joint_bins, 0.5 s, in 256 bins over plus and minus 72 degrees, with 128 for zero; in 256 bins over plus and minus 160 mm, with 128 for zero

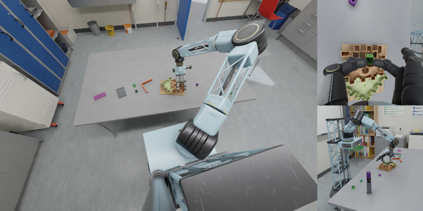R joints 52 62 54 101 -59 74 -133, 619 -210 76, -34 -12 -93, -90 34 29, 12, tips 0 -19 158, 30 95 177, 0 16 160, -30 105 172. Torso joints 505. Base. Camera 3 185 878, 47 -13 -88, -26 -96 0

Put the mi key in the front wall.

128 129 128 128 127 128 126 0 128 128 128 128 128 128 128 128 128 128 128 128 128 128 128 128
